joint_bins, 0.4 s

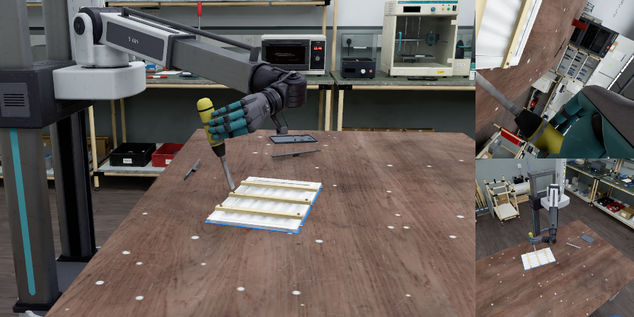R joints 35 78 257 -73 -96 22, 472 -544 920, -95 -12 -29, 14 -99 -4, 28, tips 15 22 122, 21 66 123, 4 65 123, -12 65 120, -28 61 108. Torso joints 645. Base. Camera 617 -1675 1165, -8 96 -26, 100 8 0

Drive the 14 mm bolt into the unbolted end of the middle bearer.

120 121 160 99 109 106 36 128 128 128 128 128 128 128 128 128 128 128 128 128 128 128 128 128 128 128
